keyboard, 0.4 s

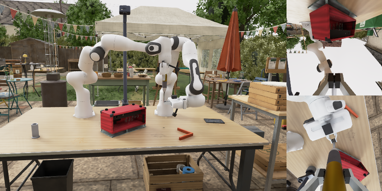R 154 151 1397, 2 100 -1, -28 0 -96, 34. L 168 327 1397, -100 5 -5, 5 0 -100, 2. Camera 1281, 0 19 98, 100 -2 0

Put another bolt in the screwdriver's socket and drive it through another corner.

R> x10 L> f1 z9
